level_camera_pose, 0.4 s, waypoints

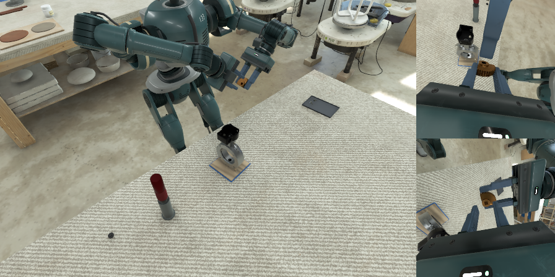R 76 520 760, 55 70 45, 55 -71 44, 32. L 100 550 790, -55 71 -44, -63 0 78, 35. Base. Camera 836, -4 73 69, 100 5 0
R519630440555570545555429544032 L525638447445571456437500578035 B500500500

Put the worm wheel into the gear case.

R522634443555570545555429544032 L525637447445571456437500578026
